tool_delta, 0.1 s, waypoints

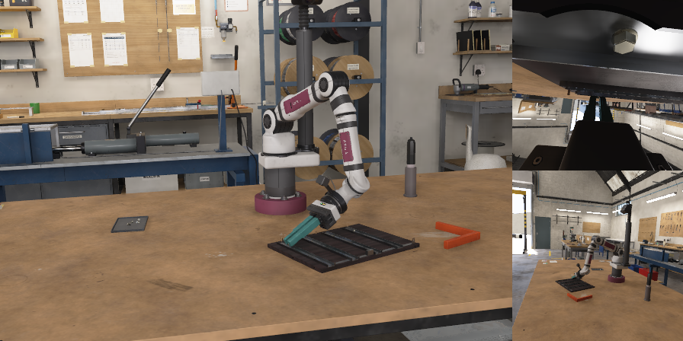R 74 419 1312, -76 47 -45, 52 1 -86, 6. Camera 447, -1 18 98, 100 3 0

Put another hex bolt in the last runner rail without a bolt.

R502500501501499498494
